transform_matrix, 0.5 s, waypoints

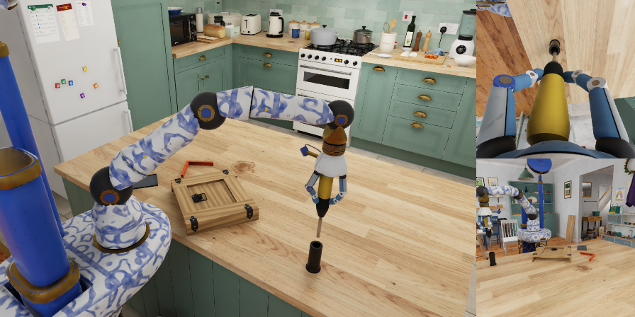R 424 -468 280, 0 0 -100, 76 -65 0, 29, tips 0 -30 146, 17 11 146, -14 9 146. Base. Camera -385 -744 868, 71 51 -49, 58 -81 0
matrix: 0.650 0.760 -0.004 0.424 0.760 -0.650 0.001 -0.468 -0.002 -0.004 -1.000 0.280; gripper: 0.029; thumb: 0.000 -0.030 0.146; index: 0.017 0.011 0.146; middle: -0.014 0.009 0.146
base: 0.000 0.000 0.000

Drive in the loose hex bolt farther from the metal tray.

matrix: 0.648 0.762 -0.002 0.433 0.762 -0.648 0.002 -0.446 0.000 -0.003 -1.000 0.281; gripper: 0.014; thumb: 0.000 0.003 0.130; index: -0.018 -0.013 0.116; middle: 0.020 -0.012 0.115
